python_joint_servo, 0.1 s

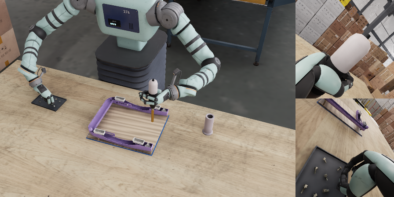R joints 30 52 -32 93 103 -71 -26, 465 -237 14, -5 2 -100, 38 93 0, 0, tips 15 34 90, 17 44 91, 6 38 53. L joints 10 49 4 105 126 -40 42, 509 275 266, 18 -98 2, -98 -18 5, 0, tips 12 -32 101, 17 -36 103, 3 -36 101. Torso joints 240. Base. Camera 1477 688 1132, -71 -28 -64, -37 93 1
right.servo_j([0.521, 0.907, -0.551, 1.615, 1.794, -1.238, -0.452])
right.gripper.move(0.000)
right.move_thumb(0.015, 0.034, 0.090)
right.move_index(0.017, 0.044, 0.091)
right.move_middle(0.006, 0.038, 0.053)
left.servo_j([0.173, 0.852, 0.077, 1.841, 2.196, -0.694, 0.742])
left.gripper.move(0.000)
left.move_thumb(0.012, -0.032, 0.101)
left.move_index(0.017, -0.036, 0.103)
left.move_middle(0.003, -0.036, 0.101)
torso.move(0.240)
base.move(0.000, 0.000, 0.000)

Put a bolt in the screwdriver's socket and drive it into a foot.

right.servo_j([0.522, 0.911, -0.550, 1.619, 1.797, -1.240, -0.448])
right.move_thumb(0.016, 0.045, 0.084)
right.move_index(0.018, 0.034, 0.084)
left.servo_j([0.173, 0.858, 0.075, 1.843, 2.192, -0.692, 0.746])
left.move_thumb(0.019, -0.047, 0.096)
left.move_index(0.014, -0.015, 0.088)
left.move_middle(0.004, -0.035, 0.101)
